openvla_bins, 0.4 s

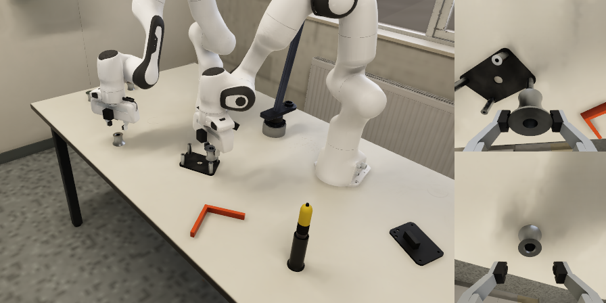R -430 -104 1519, -4 85 53, 91 24 -32, 58. L -54 -11 1355, -4 85 53, 57 46 -68, 50. Camera 818, 4 -85 -53

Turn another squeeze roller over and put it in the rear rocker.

128 135 132 130 128 127 186 128 132 131 128 128 128 126
